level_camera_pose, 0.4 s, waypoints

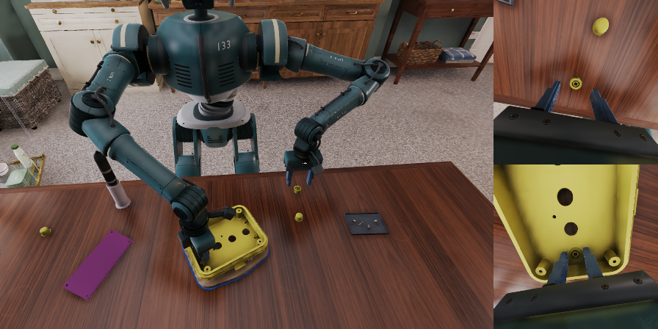R -124 659 361, 0 100 0, 55 0 -83, 29. L 174 647 609, 0 100 0, -100 0 -8, 58. Base. Camera 1462, 0 68 73, 100 0 0
R469665340500600500555500417029 L543662402500600500400500492058 B500500500

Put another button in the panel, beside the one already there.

R469652340
